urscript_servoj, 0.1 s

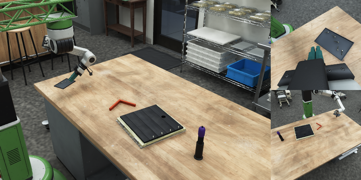R joints -84 75 117 79 -67 -107 -161, 524 361 67, -70 22 -68, 35 93 -6, 6. Torso joints 468. Base. Camera -331 -1471 1077, 55 68 -49, 77 -63 -1
servoj([-1.4638, 1.3074, 2.0421, 1.3808, -1.1693, -1.8645, -2.8100])
rq_move(239)
set_torso([0.468])
set_base([0.000, 0.000, 0.0000])

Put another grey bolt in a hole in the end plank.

servoj([-1.4611, 1.3198, 2.0301, 1.5078, -1.1669, -1.8172, -2.7937])
rq_move(255)
set_torso([0.470])
set_base([0.000, 0.000, 0.0001])
